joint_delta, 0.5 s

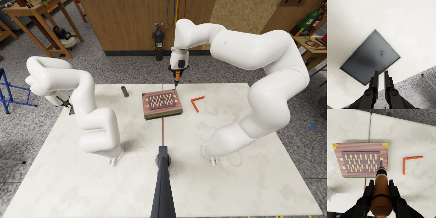R joints 21 1 8 101 0 78 19, 483 -99 314, -2 0 -100, 17 -99 -1, 31. L joints -6 45 -55 101 43 57 159, 417 772 67, 0 0 -100, -84 54 0, 12. Camera -91 -1 794, 53 -1 -85, -1 -100 0

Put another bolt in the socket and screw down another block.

R500500500519500482495469
